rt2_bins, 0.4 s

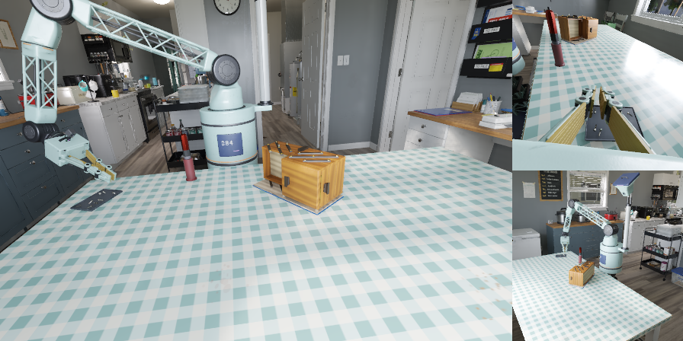R 418 -473 82, 38 78 -49, 90 -44 0, 10. Base. Camera 1326 29 430, -92 7 -39, 10 99 -6

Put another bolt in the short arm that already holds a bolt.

0 117 105 97 140 123 123 240 128 128 128
